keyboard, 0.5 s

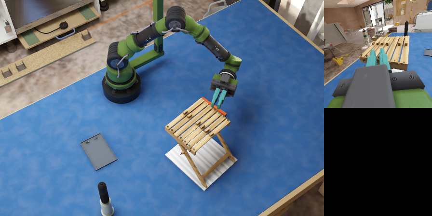R 206 1378 1014, -37 -1 -93, -93 -1 37, 12. Camera 1605, 0 81 59, 100 0 0

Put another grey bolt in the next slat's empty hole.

> a82 r27 w26 i9 e16 l2
